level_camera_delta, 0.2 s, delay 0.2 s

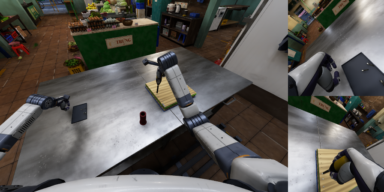R 99 410 514, -5 100 2, 17 -2 98, 27, tips 15 24 124, 23 65 125, 6 66 125, -10 43 56, -22 42 51. L -544 572 403, 0 100 0, 37 0 -93, 3, tips 18 -34 106, 18 -60 108, 6 -44 74, -10 -41 66, -22 -39 60. Base. Head 0 48. Camera 598, 0 74 67, 100 0 0

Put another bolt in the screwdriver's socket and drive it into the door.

R500499500500500500485t502529490i499487496m500488495r500500500l501499501 L500500500500500500499t500499501i500500500m500500500r500500500l501500500 B500500500
